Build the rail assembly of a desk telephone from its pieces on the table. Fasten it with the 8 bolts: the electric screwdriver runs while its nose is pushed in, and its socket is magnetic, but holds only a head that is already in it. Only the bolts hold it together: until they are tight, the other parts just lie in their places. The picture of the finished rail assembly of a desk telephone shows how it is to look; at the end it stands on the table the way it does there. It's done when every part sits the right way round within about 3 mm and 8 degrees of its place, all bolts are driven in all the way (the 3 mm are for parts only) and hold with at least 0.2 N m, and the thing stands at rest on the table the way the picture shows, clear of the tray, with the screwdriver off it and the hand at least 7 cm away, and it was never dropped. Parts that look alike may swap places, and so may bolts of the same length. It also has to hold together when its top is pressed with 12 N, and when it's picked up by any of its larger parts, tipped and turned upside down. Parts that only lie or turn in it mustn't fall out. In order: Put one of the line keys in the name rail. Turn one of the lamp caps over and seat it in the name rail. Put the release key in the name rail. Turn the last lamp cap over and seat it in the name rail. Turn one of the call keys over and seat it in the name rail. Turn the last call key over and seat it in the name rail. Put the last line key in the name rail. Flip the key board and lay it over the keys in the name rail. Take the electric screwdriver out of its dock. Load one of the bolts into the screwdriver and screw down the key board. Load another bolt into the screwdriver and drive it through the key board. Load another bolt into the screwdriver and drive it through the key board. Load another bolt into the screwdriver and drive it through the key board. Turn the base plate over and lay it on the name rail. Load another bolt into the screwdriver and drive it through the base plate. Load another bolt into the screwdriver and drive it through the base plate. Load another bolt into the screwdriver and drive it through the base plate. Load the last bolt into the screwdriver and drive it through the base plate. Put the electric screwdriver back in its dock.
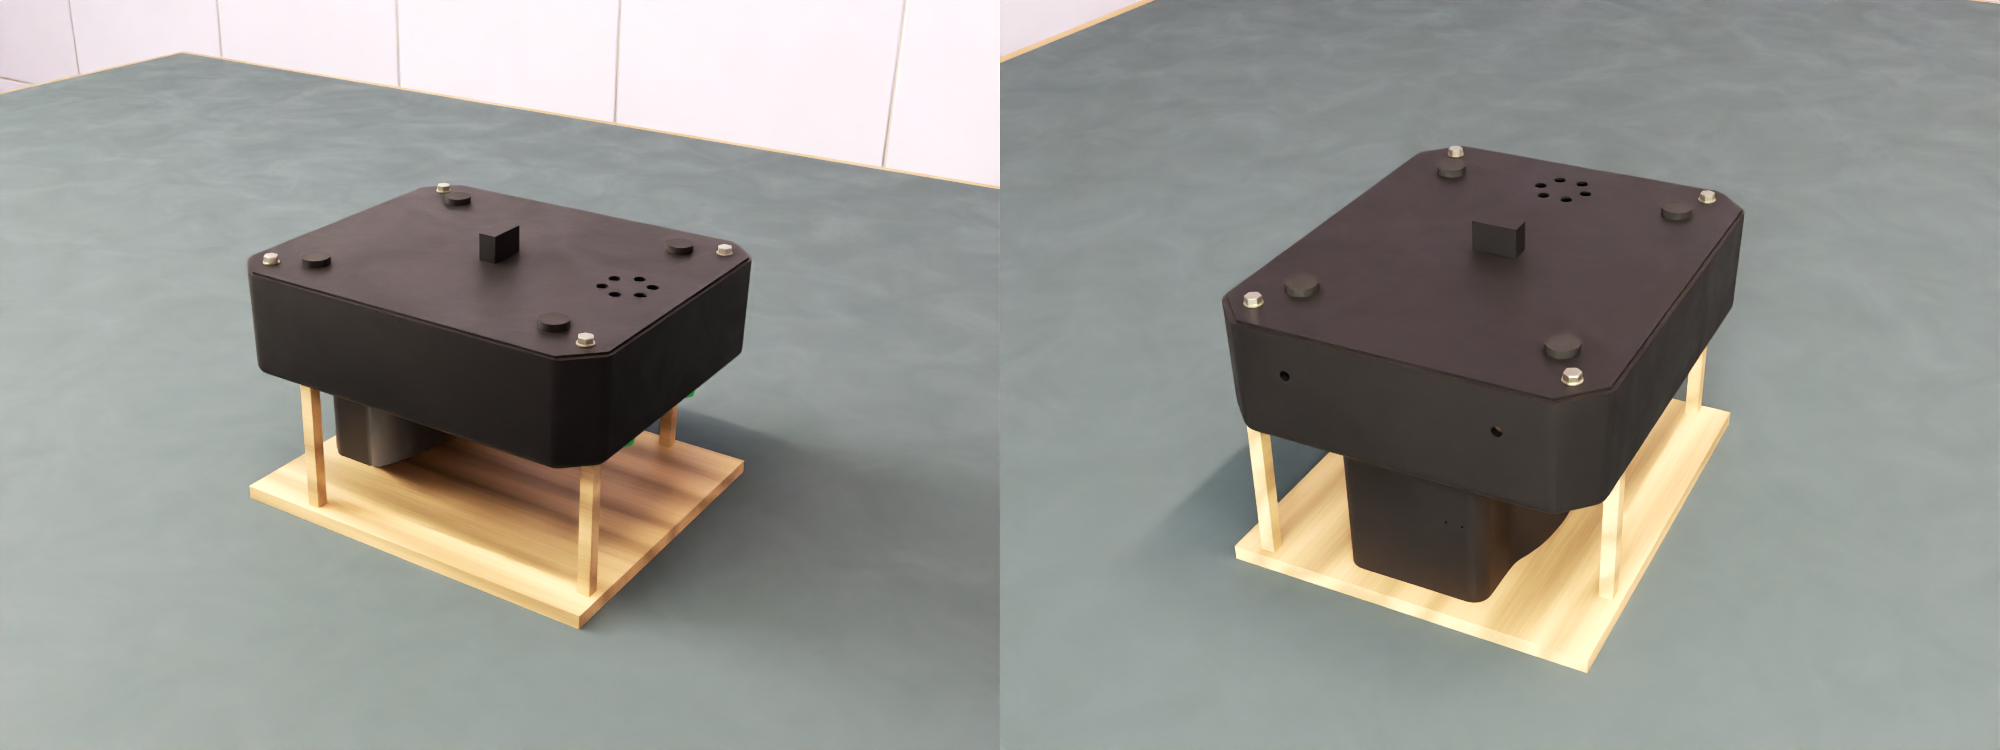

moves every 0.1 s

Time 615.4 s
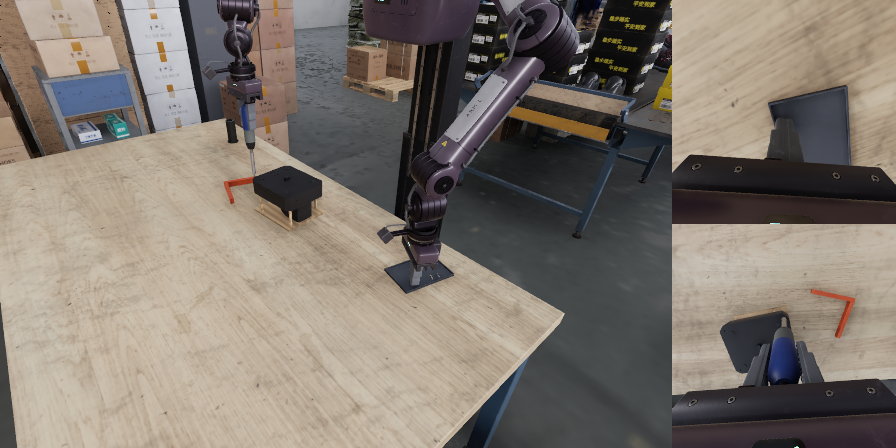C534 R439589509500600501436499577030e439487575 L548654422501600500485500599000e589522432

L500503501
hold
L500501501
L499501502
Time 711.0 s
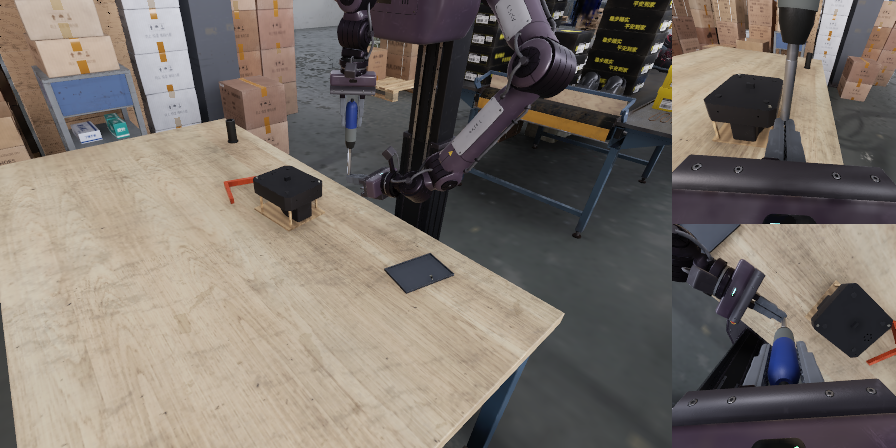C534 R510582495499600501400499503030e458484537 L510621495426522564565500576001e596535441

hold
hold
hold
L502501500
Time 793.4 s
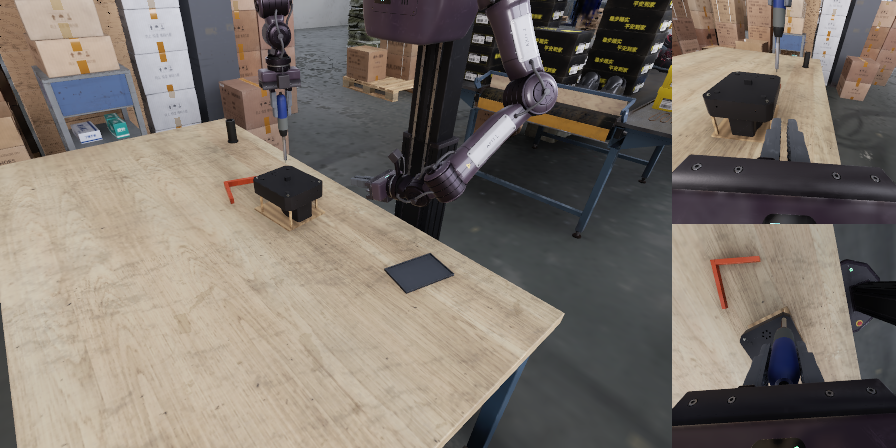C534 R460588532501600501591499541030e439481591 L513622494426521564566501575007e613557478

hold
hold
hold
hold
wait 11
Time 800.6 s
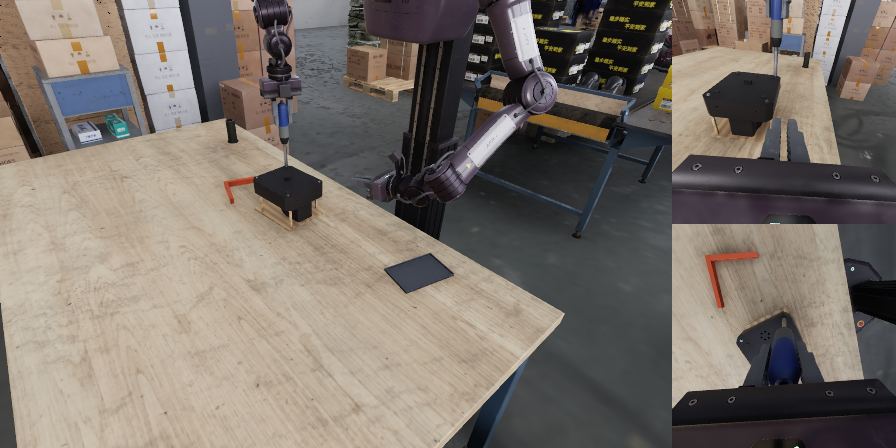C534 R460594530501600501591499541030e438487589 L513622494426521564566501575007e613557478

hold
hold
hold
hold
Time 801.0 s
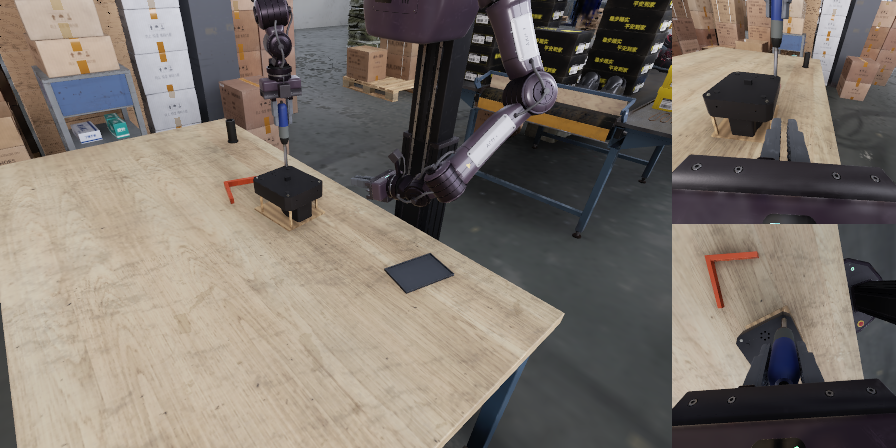C534 R460594530501600501591499541030e438487589 L513622494426521564566501575007e613557478

hold
hold
hold
hold
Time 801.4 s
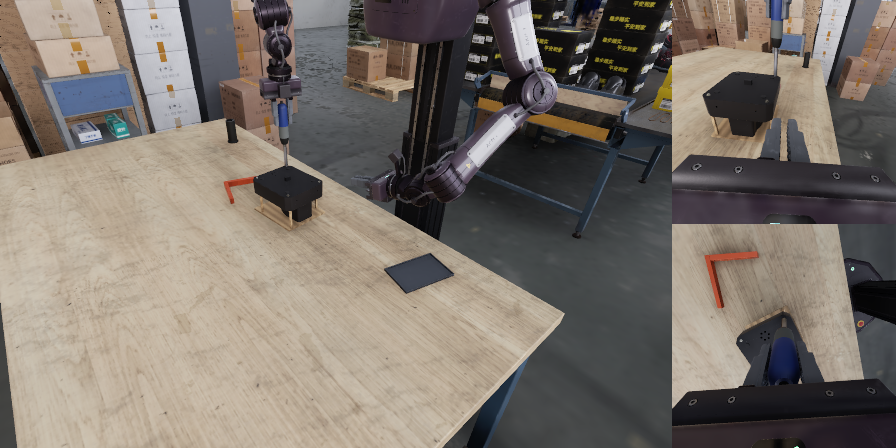C534 R460594530501600501591499541030e438487589 L513622494426521564566501575007e613557478

hold
hold
hold
hold
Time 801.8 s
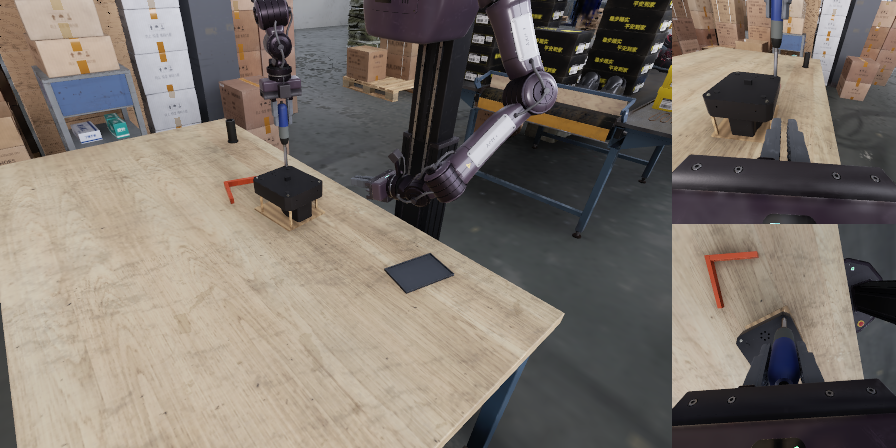C534 R460594530501600501591499541030e438487589 L513622494426521564566501575007e613557478

hold
hold
hold
hold
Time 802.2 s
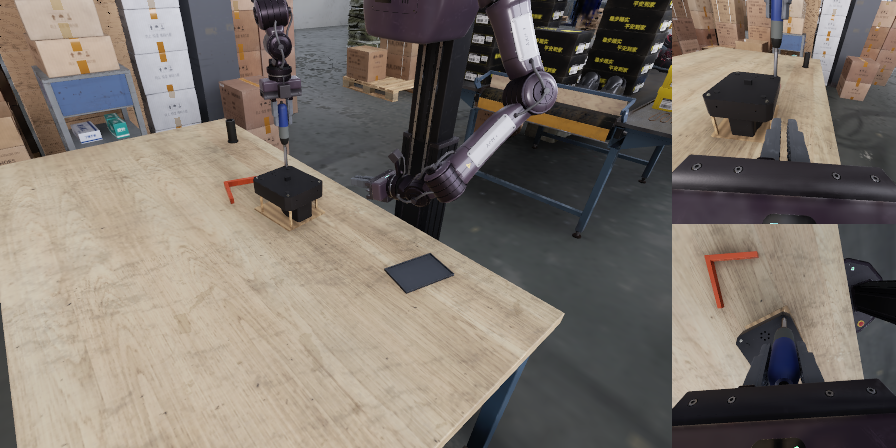C534 R460594530501600501591499542030e438487589 L513622494426521564566501575007e613557478

hold
hold
hold
hold
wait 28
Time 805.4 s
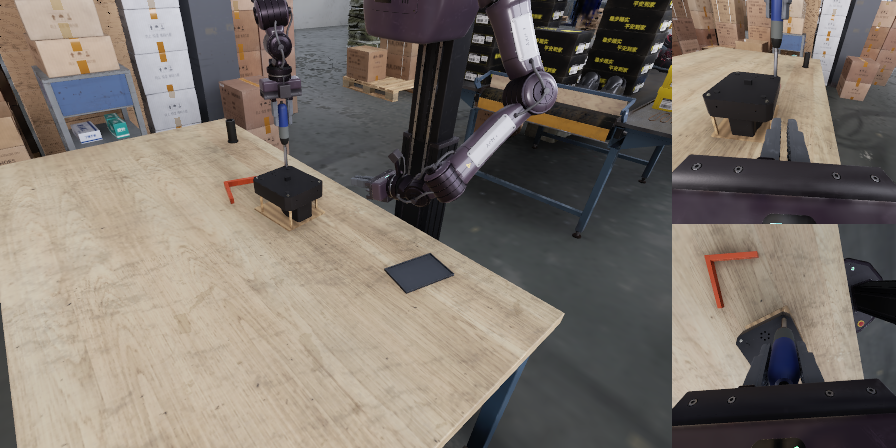C534 R460594530501600501591499541030e438487589 L513622494426521564566501575007e613557478

hold
hold
hold
hold
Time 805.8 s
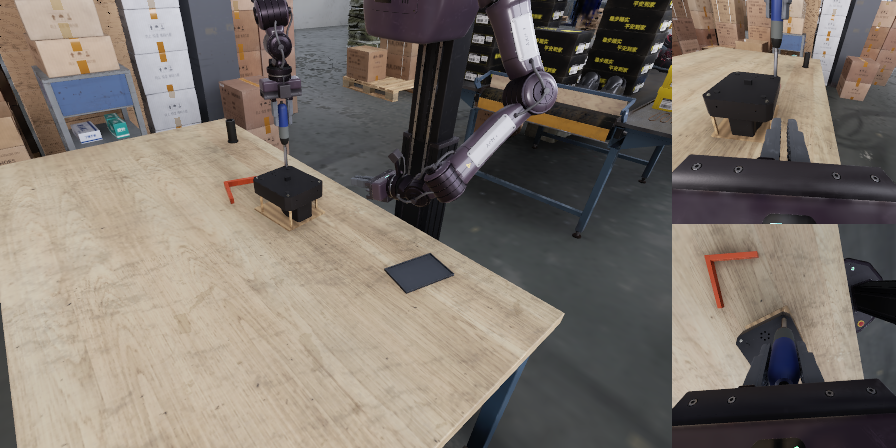C534 R460594530501600501591499541030e438487589 L513622494426521564566501575007e613557478

R501501501
R501498501
R503498500500500502500
R507499499501500505500
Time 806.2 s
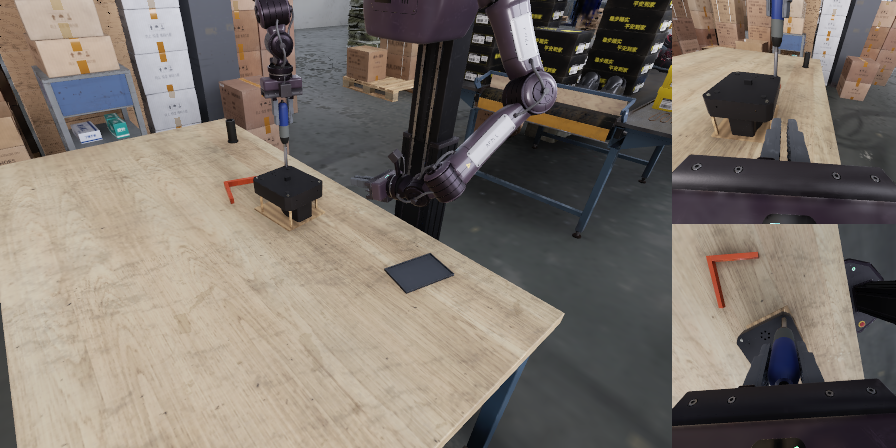C534 R461593530499600501591501541030e438487589 L513622494426521564566501575007e613557478

R511499498502500508500
R513499496504500510500
R514500495505500511500
R514500495504500511500
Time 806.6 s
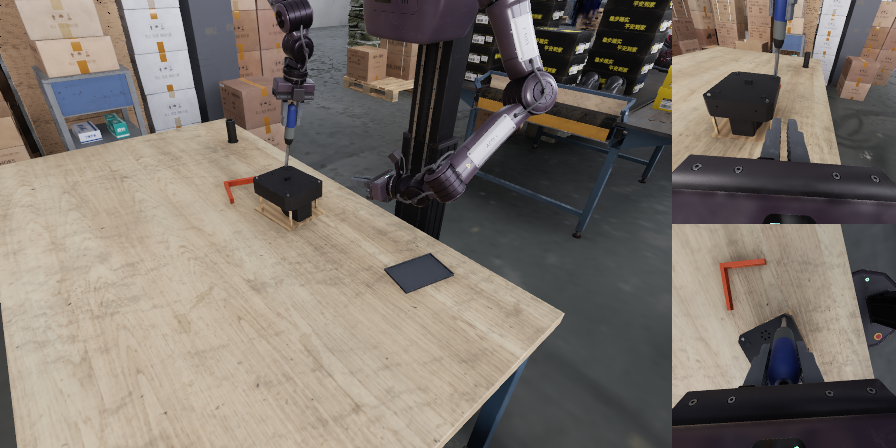C534 R467594528483598507590512542030e439487574 L513622494426521564566501576007e613557478

R514500496504500510500e513498454
R514500496504500510500e518493451
R512501497503500509500e519495457 Le499500499
R511501498503500508500
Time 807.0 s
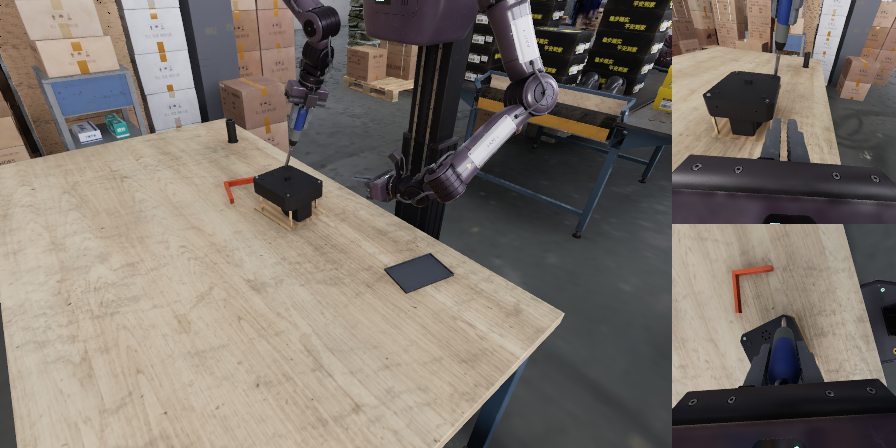C534 R472595526469594513587523543030e447486554 L513622494426521564566501575007e614558478

R507500499502500505500e512500478
R504497500
R499492502499500498500
R496487504498500495500
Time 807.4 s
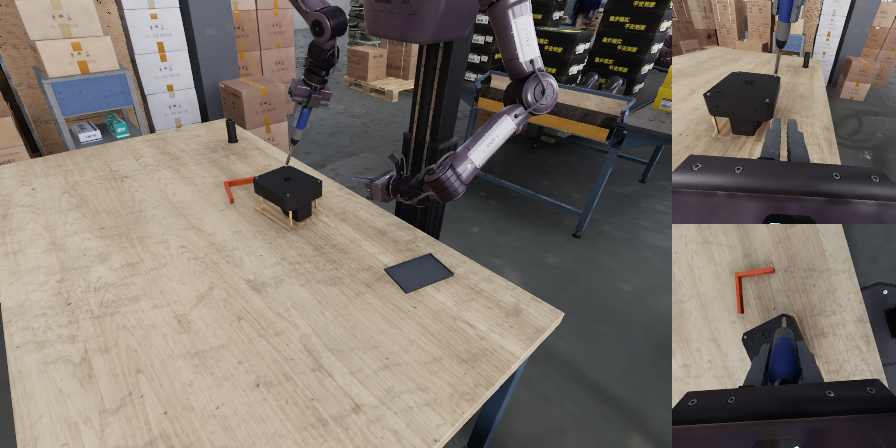C534 R473593526468594513587524543030e449485550 L513622494426521564566501575007e613557478

R491481506496500491500
R486477508495500488500
R482480519496502491500
R479486532497505496500
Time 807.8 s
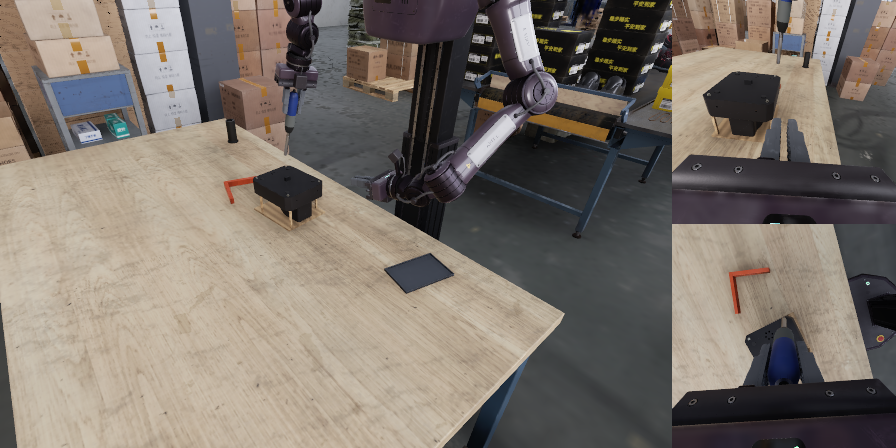C534 R466584532482598508591514539030e441478571 L513622494426521564566501575007e613557478

R477493539498506499500
R475496541498507499500e499498559
R474498544498507499500
R473499546498507499500
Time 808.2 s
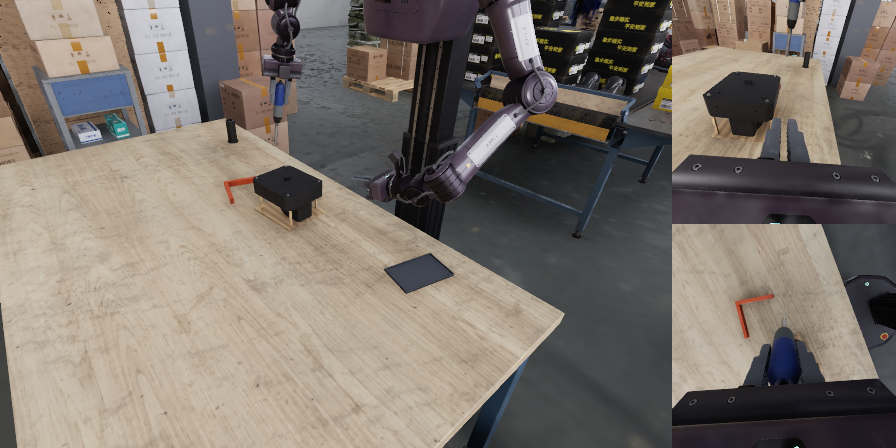C534 R454583550485599506595513529030e440477600 L513622494426521564566501575007e613557478

R474500546499508499500e518520570
R476500544499508499500
R476500543499507499500e531528561
R473500542499508499500
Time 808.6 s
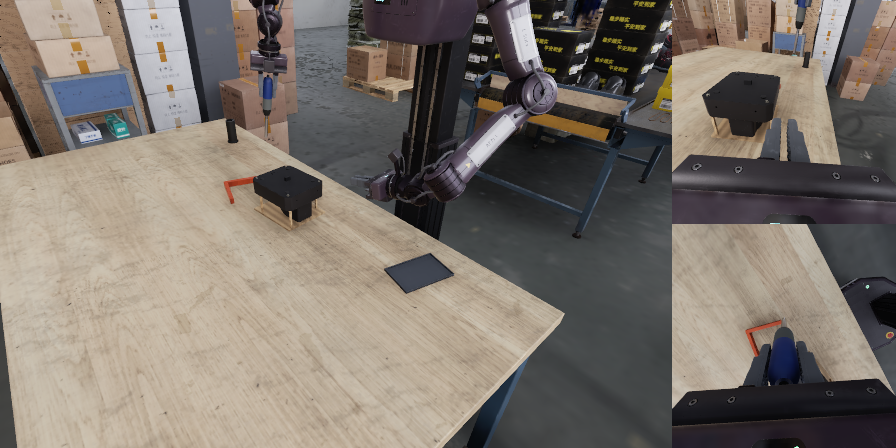C534 R442584570488599505598511518030e451487631 L513622494426522564566501575007e614558478

R473501545499508499500
R473501545498508499500e535515535
R475500545499508499500
R475498543499507499500e524504518
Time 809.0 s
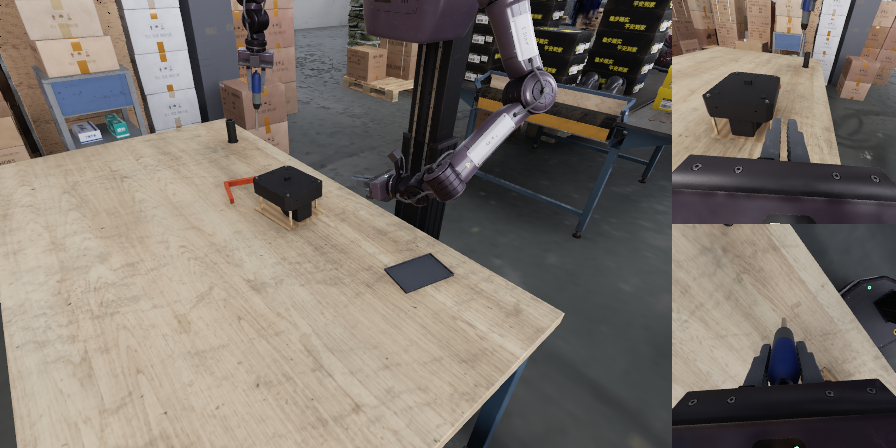C534 R430585590491600504599509505030e467495648 L513622494426521564566501575007e613557478

R474498542499507499500 Le501502501
R472499544499508499500e513499509
R473499544499508499500
R474499543499508499500
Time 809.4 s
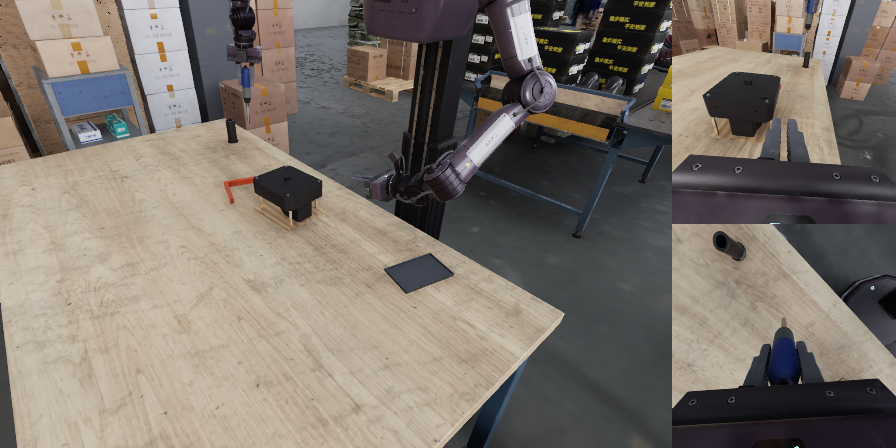C534 R417585609494600503600506493030e475496653 L513622494426521564566501575007e613557478

R475500542499508499500
R476500541500507499500
R476500542500507499500
R474499544499508499500e489500493
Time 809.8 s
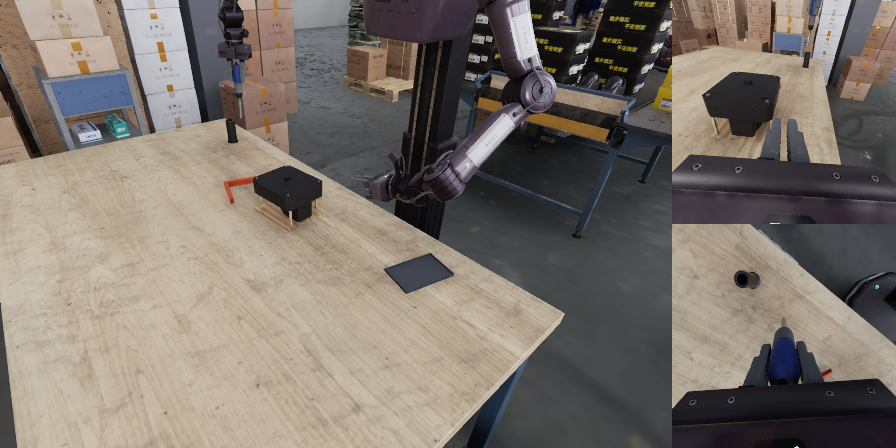C534 R405586628497600502598503482030e474495652 L513622494426521564566501575007e613557478

R473498545499508499500
R473498544500507499500
R475499541500507498500
R478499536500507499500
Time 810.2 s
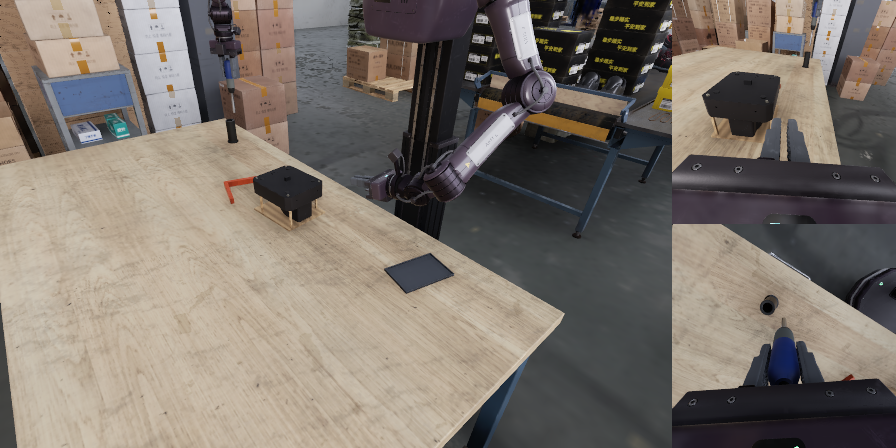C534 R393586647500600500596500471030e465493646 L513622495426522564566501575007e613557478

R482501530500506500500
R487504525500505500500
R493506516
R498507507501501500500
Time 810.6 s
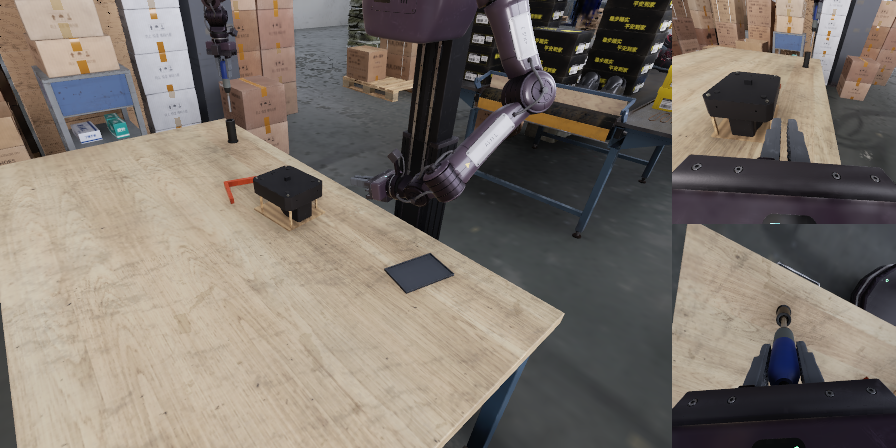C534 R387589656501600500594499465030e455494636 L513622494426522564566501575007e613557478

R501506503
R502504501
hold
hold
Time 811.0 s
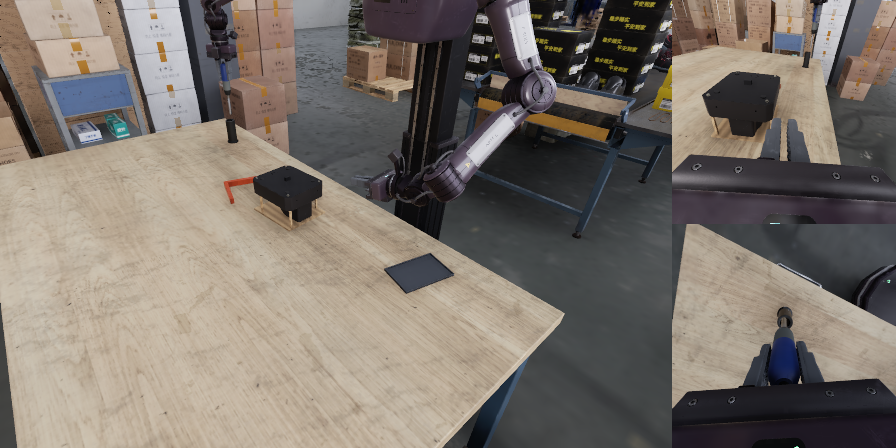C534 R387591657501600500594499465030e454495635 L513622494426521564566501575007e613557478

hold
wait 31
R502499499
R502500498
R501502496
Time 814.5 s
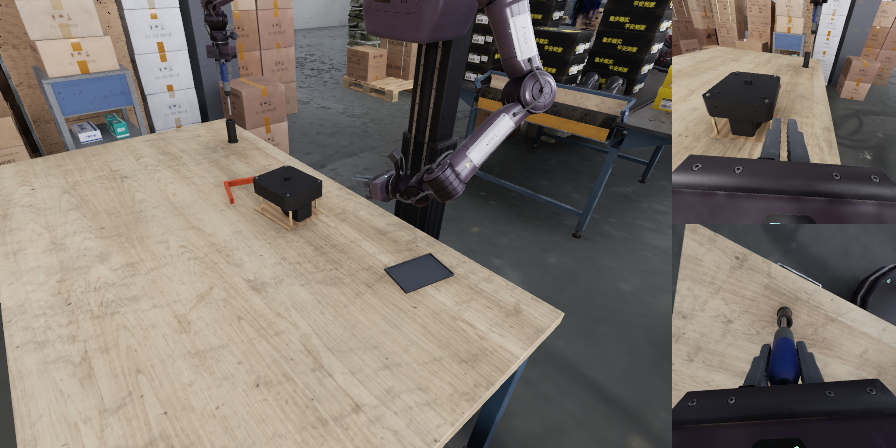C534 R387592656501600500594499465030e454495634 L513622494426521564566501575007e613557478

R500505494
R500509493
R500514494
R500517496
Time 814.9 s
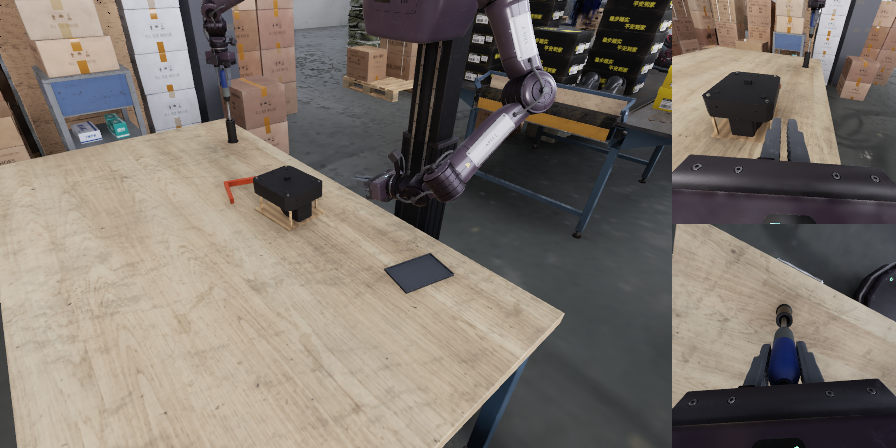C534 R386598654501600500594499465030e452497632 L513622494426521564566501575007e613557478

R501520498
R501520499
R502518500
R502517500
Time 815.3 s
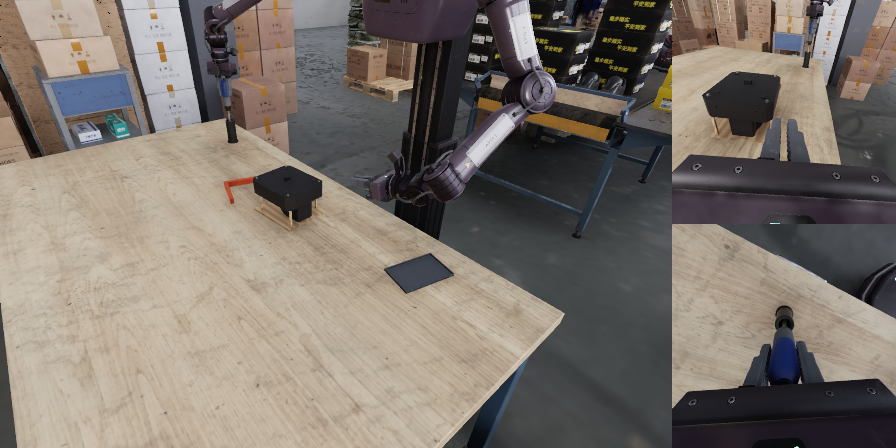C534 R386608654501600500594499465030e450503628 L513622494426522564566501575007e613557478

R502516499
R501515499
R501514500
R502512500
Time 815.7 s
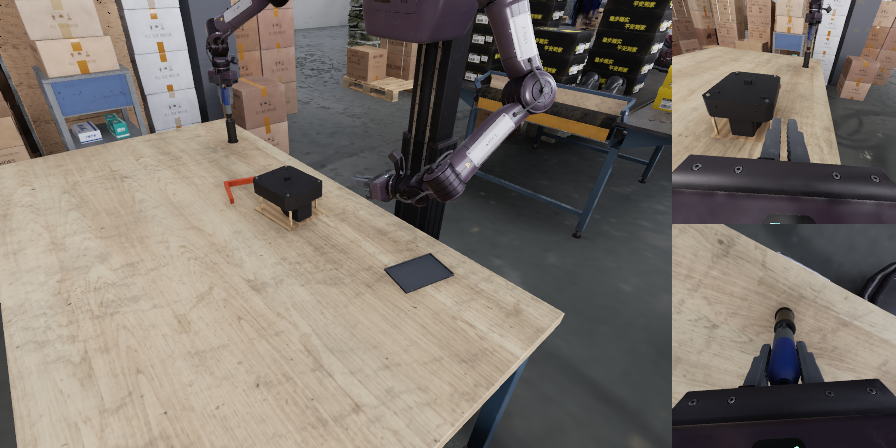C534 R386615654501600500594499465030e449510624 L513622494426522564566501575007e613557478

R502509501
R503506501
R503503500
R502500500
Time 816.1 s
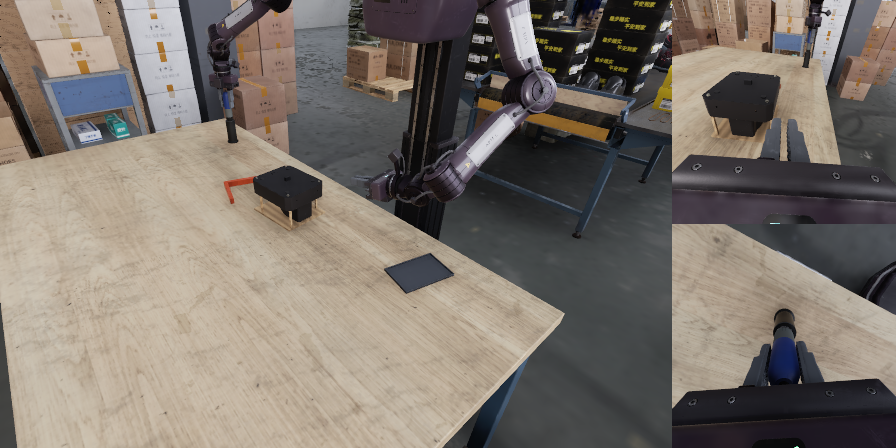C534 R386619654501600500594499465030e449513622 L513622494426521564566501575007e613557478

hold
hold
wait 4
R501499500500500501520
hold
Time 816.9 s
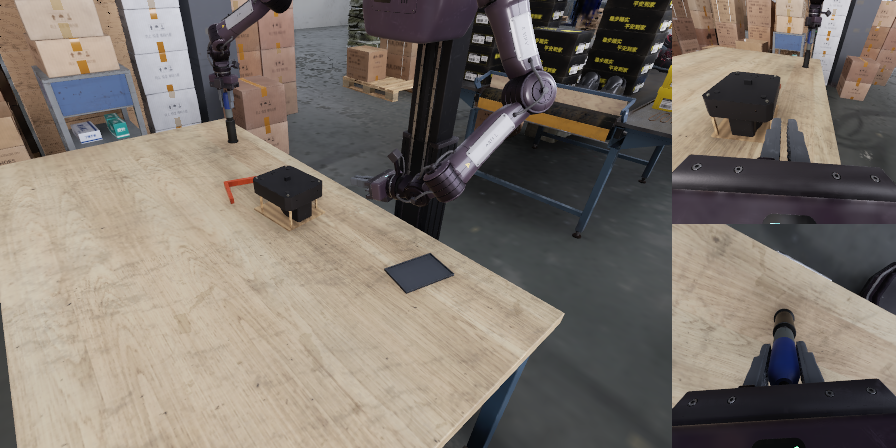C534 R386619654501600500594499465030e450514621 L513622494426521564566501575007e613557478

hold
hold
hold
R502499499500500500500
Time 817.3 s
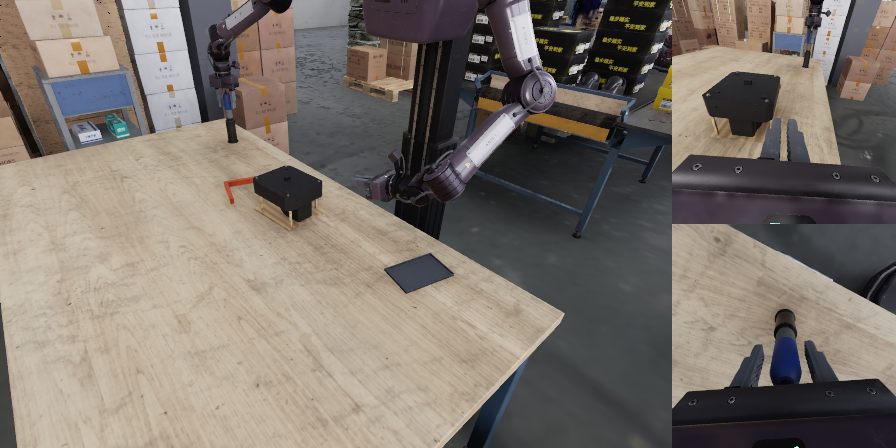C534 R386619654500600500594500465050e450514621 L513622494426521564566501575007e613557478

R502497499 L502499499
R503494500 L505498496
R503489500 L509496491
R503483499 L515492483
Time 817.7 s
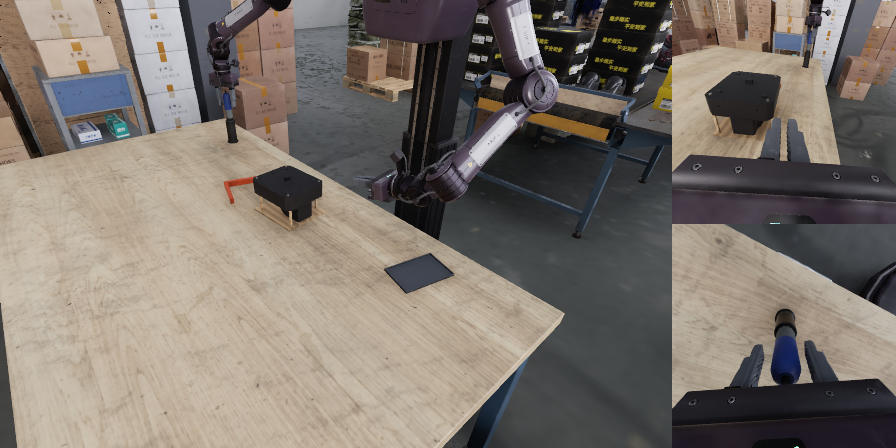C534 R386617654500600500594499465050e449512623 L515621492426522564566501575007e614556477

R502476499 L521489476
R502468499 L528486469
R502465499 L531485465
R503469500 L532486464
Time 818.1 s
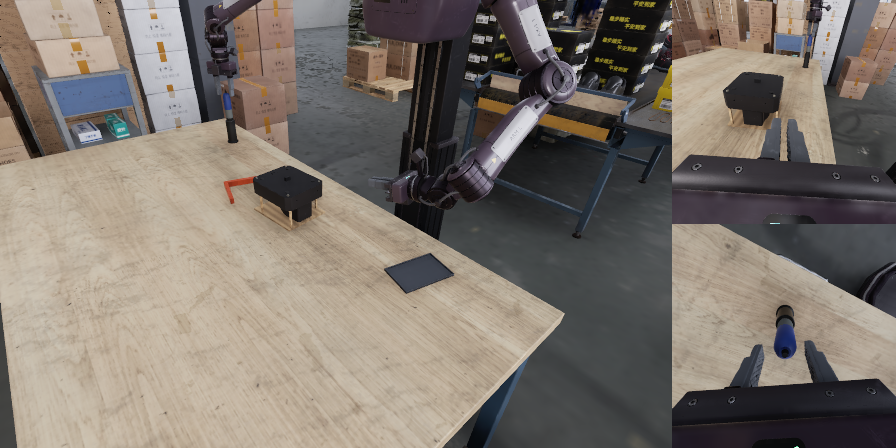C534 R386604654500600500594500465050e451501629 L526616479426522564566501576007e620550471

R503476500 L531487464
R502484500 L531486465e511479476
R501490500 L529486467
L526489472e505478478
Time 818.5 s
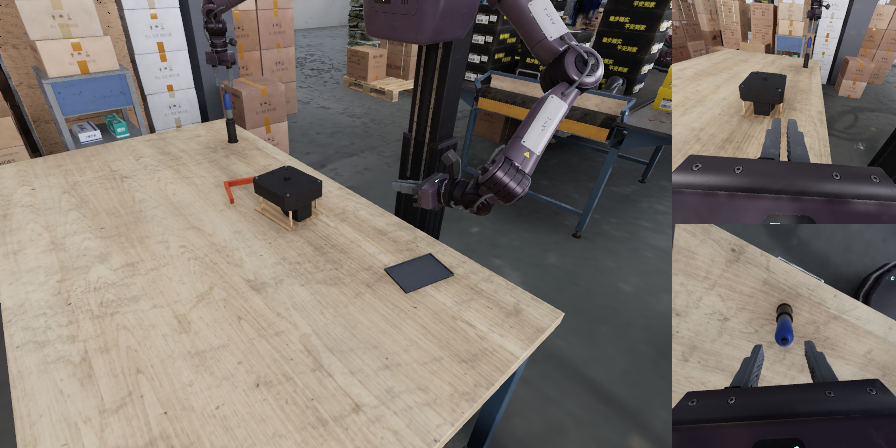C534 R386597654500600500594500465050e452498632 L539610464426522564566501576007e625541462

R502498500 L521491478e503479480
R502499500 L514494486500500500500
L508497493
hold
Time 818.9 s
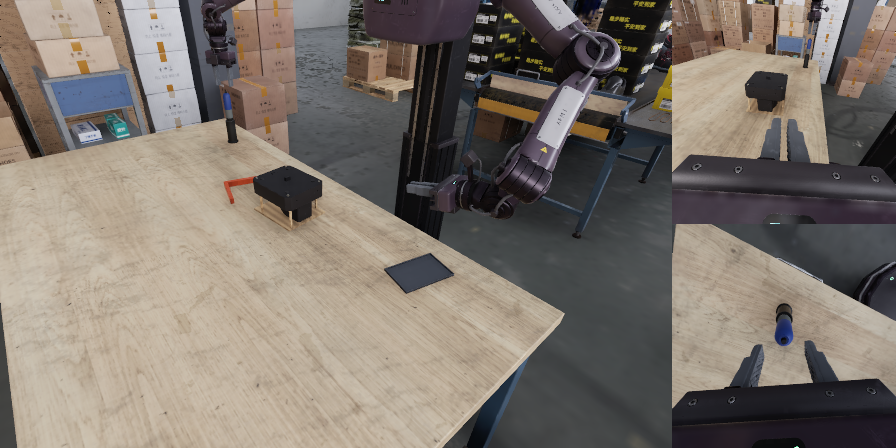C534 R386597654500600500594499465050e452498632 L546607457426522564565500576007e626535456

hold
hold
hold
hold
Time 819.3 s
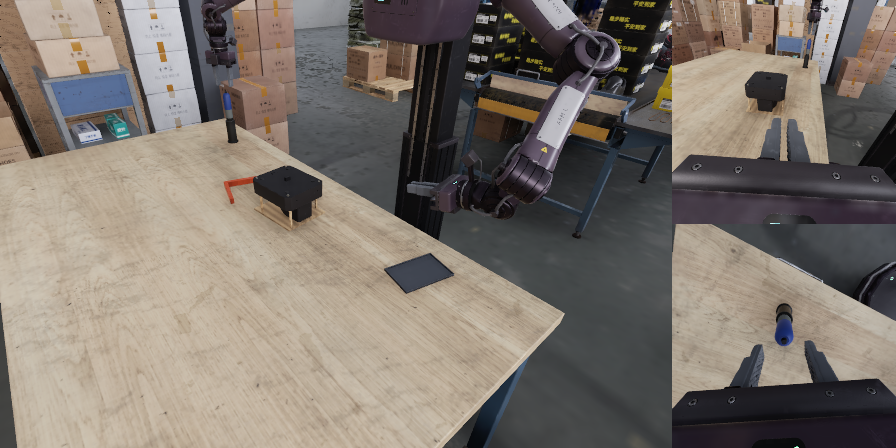C534 R386597654501600500594499465050e452498632 L546607457426522564565500576007e626535456

hold
hold
hold
hold
